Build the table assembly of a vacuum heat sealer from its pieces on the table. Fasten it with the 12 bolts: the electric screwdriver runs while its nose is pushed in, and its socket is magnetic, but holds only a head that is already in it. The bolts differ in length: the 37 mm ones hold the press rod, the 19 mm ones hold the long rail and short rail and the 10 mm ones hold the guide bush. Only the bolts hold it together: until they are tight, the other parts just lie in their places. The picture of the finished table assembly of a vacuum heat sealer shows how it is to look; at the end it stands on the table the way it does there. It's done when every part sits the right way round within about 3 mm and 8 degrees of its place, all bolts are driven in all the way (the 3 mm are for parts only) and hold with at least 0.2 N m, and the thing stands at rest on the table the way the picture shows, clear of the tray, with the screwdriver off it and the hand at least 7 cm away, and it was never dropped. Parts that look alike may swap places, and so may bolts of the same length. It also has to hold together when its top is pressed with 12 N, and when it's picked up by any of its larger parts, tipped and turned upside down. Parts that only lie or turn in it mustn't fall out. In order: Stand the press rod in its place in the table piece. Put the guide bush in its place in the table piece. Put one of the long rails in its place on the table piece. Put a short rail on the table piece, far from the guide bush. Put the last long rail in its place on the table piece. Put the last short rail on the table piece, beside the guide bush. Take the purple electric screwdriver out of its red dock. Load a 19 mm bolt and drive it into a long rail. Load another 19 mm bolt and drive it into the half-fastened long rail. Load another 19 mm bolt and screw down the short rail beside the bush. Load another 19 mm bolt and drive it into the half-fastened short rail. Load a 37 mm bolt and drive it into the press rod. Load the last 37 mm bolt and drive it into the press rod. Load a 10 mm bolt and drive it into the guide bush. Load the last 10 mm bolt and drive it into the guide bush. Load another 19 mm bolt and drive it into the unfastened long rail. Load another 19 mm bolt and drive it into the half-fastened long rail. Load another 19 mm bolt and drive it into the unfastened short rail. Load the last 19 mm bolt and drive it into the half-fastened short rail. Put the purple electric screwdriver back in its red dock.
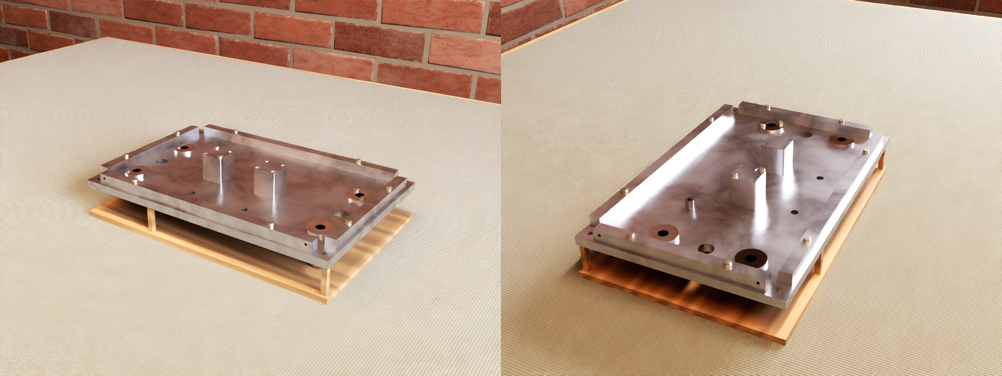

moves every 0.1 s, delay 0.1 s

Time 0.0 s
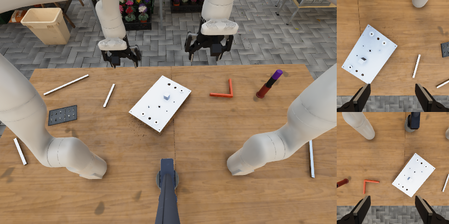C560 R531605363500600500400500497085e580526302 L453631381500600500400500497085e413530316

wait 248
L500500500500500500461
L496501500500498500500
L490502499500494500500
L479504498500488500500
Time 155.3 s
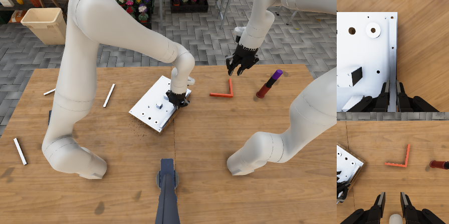C560 R573638379500600500600500503032e585527308 L510686364499600499583500444011e462551338

L500504500
L500504500
L500503500
hold
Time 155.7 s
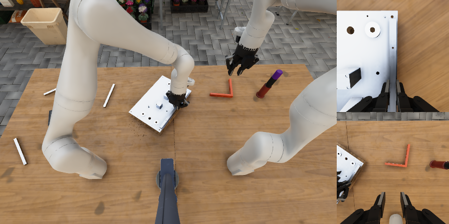C560 R573638380500600500600500503032e585527308 L510687364500600500583500444011e462551338

L500500500500500500500
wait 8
L501501499
L500501499
L499501498
L498501500499500500500
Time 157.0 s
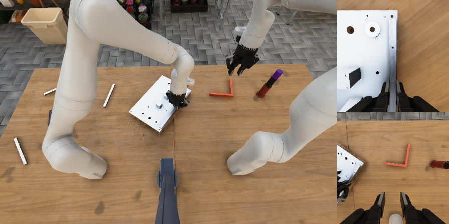C560 R573638379500600500600500503032e585527308 L510687364500600500583500444011e462551338

L497501501
L498501501
L499501502
L500501501
L501502500
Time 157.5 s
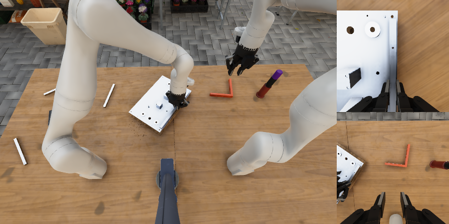C560 R573638379500600500600500503032e585527308 L510687364500600500583500444011e462551338

hold
L500501500499500500515
L499501500499500500513
hold
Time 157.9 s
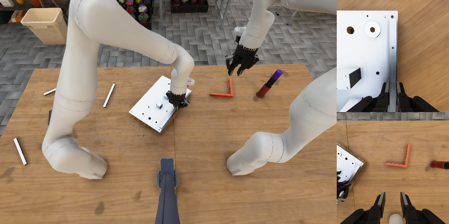C560 R573638379500600500600500503032e585527308 L510687364500600499583500444011e462551338

hold
hold
hold
L501499500
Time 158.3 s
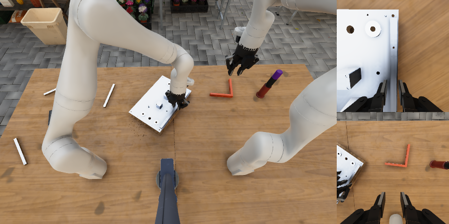C560 R573638379500600500600500503032e585527308 L510687364500600499583500444024e462551338

hold
hold
L500499500
hold
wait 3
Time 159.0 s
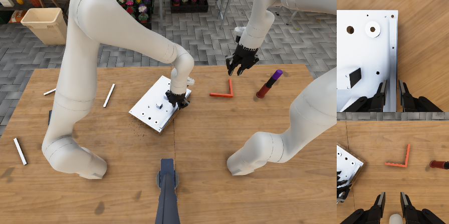C560 R573638379500600500600500503032e585527308 L510687364500600499583500444024e462551338

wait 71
L500499500
L500494500
L500487500
L498479500
L492475499500499500500
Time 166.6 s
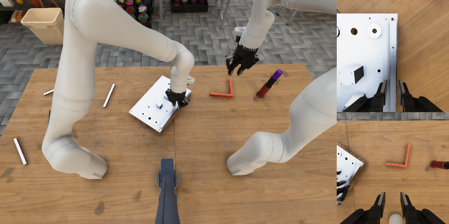C560 R573638379500600500600500503032e585527308 L509682364500600499583500444024e460549337

L482476499501497500500
L470483498500494501500
L457492498500492500500
L449498498500490500500
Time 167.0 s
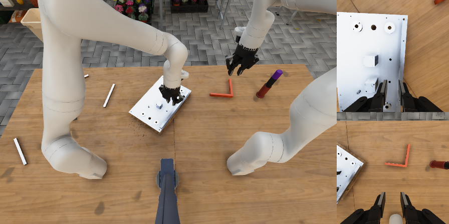C560 R573638380500600500600500503032e585527309 L498675364500600500587500451024e450542331

L446503498500490500500
L446504499500490500500
L445505499499489500500
L446505498499489500500
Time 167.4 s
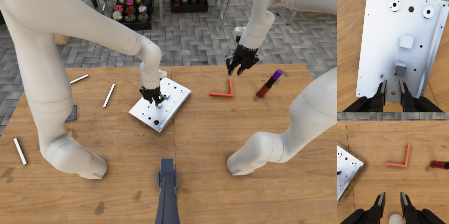C560 R573638379500600500600500503032e585527308 L475676363500600499594500465024e439536328

L445505498500490501500
L445504497500490501500
L446504497500489500500
L446504497500489500500
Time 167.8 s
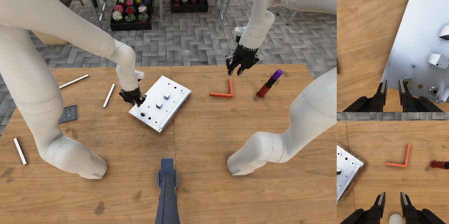C560 R573638379500600500600500503032e585527308 L452678362500600499598500479024e428533325

L444505496500490500500
L444505496500490500500
L444504495500489501500
L445504495500489501500
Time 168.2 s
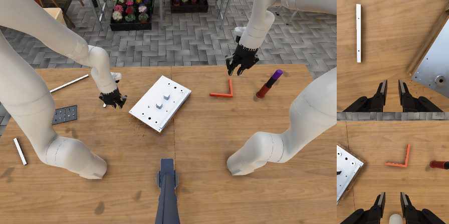C560 R573638379500600500600500503032e585527308 L428680360500600499600500495024e419532323

L446504492500490500500
L447505489500490500508
L450505484500490501500
L451505482501489501500
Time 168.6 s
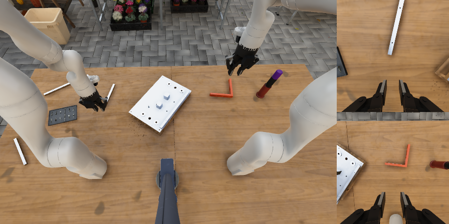C560 R573638379500600500600500503032e585527308 L406682355500600499600500509031e409532322

L450505478500489501500
L449505476500490500500
L450505475500490500500
L452505475500489501500
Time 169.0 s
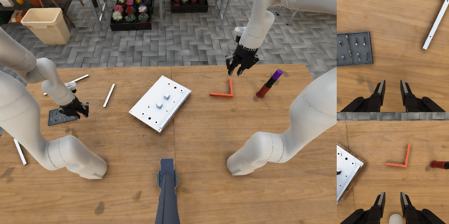C560 R573638379500600500600500503032e585527308 L385684345500600500597500525032e398532318

L452505476500489501500
L452505477500490501500
L451505477500490500500
L452505477500489500500
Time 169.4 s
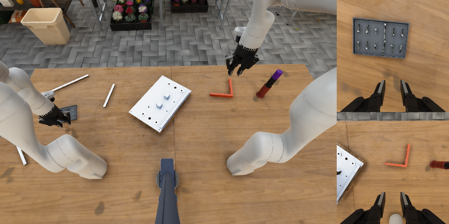C560 R573638380500600500600500503032e585527308 L365687335500600500592500539032e386534315

L451505477500489501500
L451505476499490501500
L452505476500490500500
L455505476500490500500
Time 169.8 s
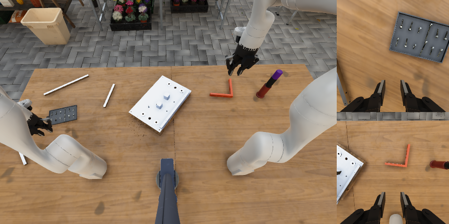C560 R573639379500600500600500503032e585527308 L345689325500600500585500553032e374537311

L459505478500490500500
L465505482500492501500
L474503488500495501500
L485502493500497500500
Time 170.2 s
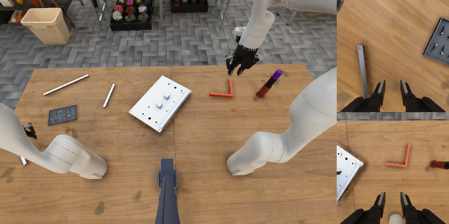C560 R573638379500600500600500503032e585527308 L330691317500600500578500562032e365541307

L492500497
hold
hold
hold
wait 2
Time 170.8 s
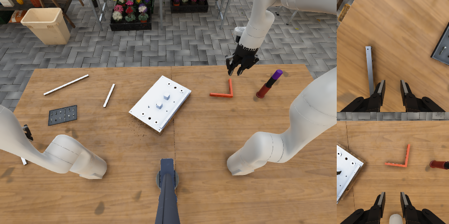C560 R573638379500600500600500503032e585527308 L328691316500600500578500563032e364541307

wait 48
L499500500
L495501499
L490501498
L482502496500499500500
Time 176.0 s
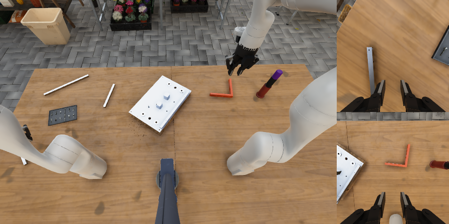C560 R573638379500600500600500503032e585527308 L326691316500600500578500563032e363542306

L475504496
L471507495500499500500
L474509495500499500500
L480510497
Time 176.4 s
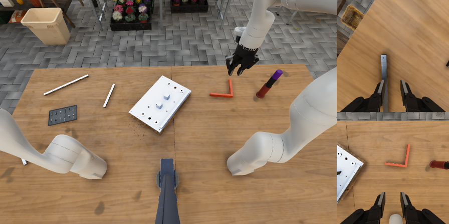C560 R573638379500600500600500503032e585527308 L315693314500600500577500564032e355547306

L488511499500499500500
L495510500
L498508500
L500505500
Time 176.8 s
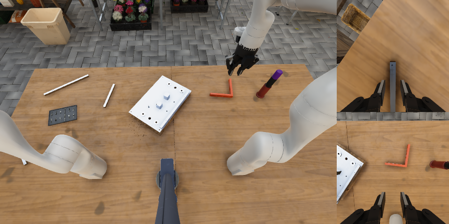C560 R573638379500600500600500503032e585527308 L312697313500600500576500565032e351550306

L500502500
hold
L500500500500500500468
hold
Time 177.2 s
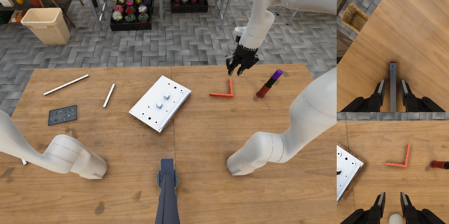C560 R573638379500600500600500503032e585527308 L312698313500600500576500565028e351550306

hold
L500501499
hold
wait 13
R497500500500500501503 L500499500
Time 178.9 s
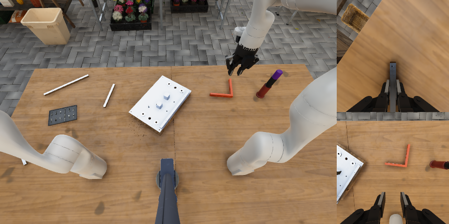C560 R573638379500600500600500503032e585527308 L312698313500600500576500565011e351550306

R492499500500500503503 L500494500
R483498501500500505503 L501487500500501500500
R471496502500500509494 L502479502500503500500
R459496503500500513500 L510475505500506499500
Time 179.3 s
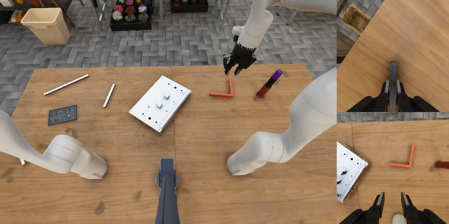C560 R566638380492600500600508503030e585527309 L313693313500600500577500564011e354547305

R452495505500500516500 L520474508500511498500
R448495506499500517500 L531477510500518496500
R446494507499500518500 L539482512501524495500
R446495506500500518500 L544485514502527494500
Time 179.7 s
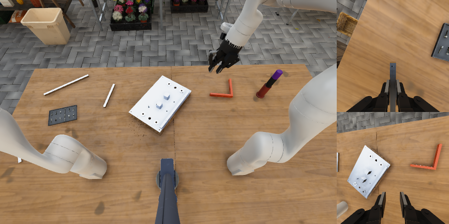C560 R544635382470595499595530503030e585528313 L324684317504600500590496543011e364540303

R447496505500500519500 L548487515502528493500
R446496505500500519500 L549487516503529493500
R447494506500501519500 L549486517504529494500
R448493505500500518500 L549486517504528494500
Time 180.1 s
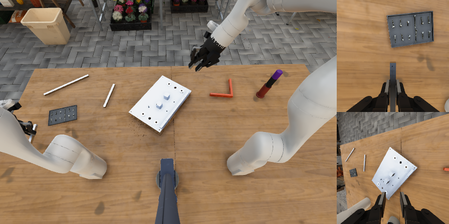C560 R522633384446584498584554503030e587529319 L345678324513599500599487501011e373535300

R454495504500500516500 L549486517505528493500
R462496503500500514500 L549486517506529493500
R472497502500501510500 L548486517507529493500
R484497502500501507500 L548486517507528493500
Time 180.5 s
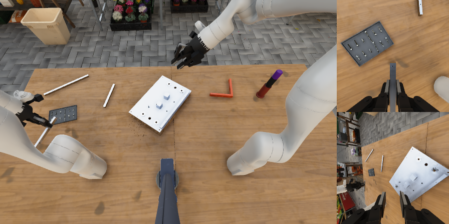C560 R506632385432573498573568502030e588531326 L365672332521598501589481459011e381532297

R493498501 L550487516507528493500
L550487517508528494500
R500500500 L549488517509527493500
L547487517510527493500
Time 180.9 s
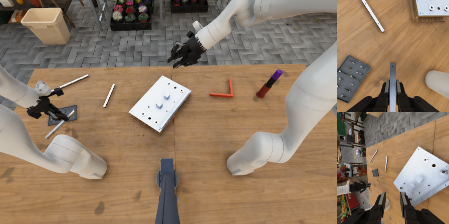C560 R504631385430571498571570502030e588532327 L386667339530595501563481425011e387530295

L548487516510527493500
R500500500 L548487517511527493500
L548487518512527493500
L548486517512526493500
